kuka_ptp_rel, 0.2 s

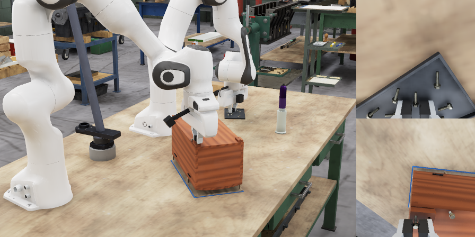R joints 4 -1 26 142 1 39 -201, 468 -125 199, 0 0 -100, -76 65 0, 6. L joints -42 24 -16 149 38 10 -107, 225 731 17, 0 0 -100, 22 97 0, 9. Camera 1131 -1455 757, -46 83 -32, 88 48 -1

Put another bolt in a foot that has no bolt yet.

R: GRIP(0.1)
L: GRIP(10.5)
